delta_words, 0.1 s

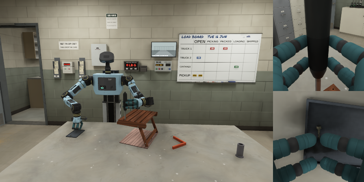R -531 618 1388, 0 100 1, -6 1 -100, 3, tips 19 -10 109, 19 10 109, -19 10 109, -19 -10 109. L -80 313 1160, -85 0 -52, -52 0 85, 21, tips 19 19 130, 19 -19 130, -19 -19 130, -19 19 130. Base. Camera 625, 0 18 98, 100 0 0

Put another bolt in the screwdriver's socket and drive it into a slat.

R right 0 open 1t500500500i500500500m500500500r500500500 L down 5 near 1 tipaway 0 close 15t500478491i499535480m499536478r499465480 B500500500
